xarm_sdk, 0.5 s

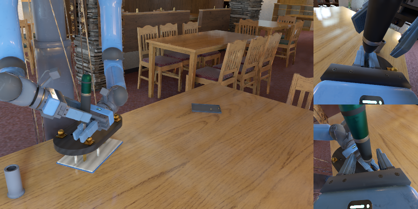R 521 -111 212, 10 87 -49, 99 -14 -6, 62. L 532 -130 140, 46 -84 -28, -86 -50 10, 14. Base. Camera 1291 -403 573, -74 55 -38, 58 81 3
right.set_servo_cartesian([521.5, -111.5, 212.1, -173.2, -60.4, 75.8])
right.set_gripper_position(557)
left.set_servo_cartesian([531.6, -130.3, 139.8, 161.1, -72.7, -41.8])
left.set_gripper_position(126)
base.move(0.0, 0.0, 0.0)

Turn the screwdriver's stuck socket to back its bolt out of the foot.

right.set_servo_cartesian([521.2, -109.2, 212.6, -175.8, -58.6, 78.0])
left.set_servo_cartesian([530.1, -129.9, 139.4, 161.3, -72.8, -46.1])
left.set_gripper_position(262)
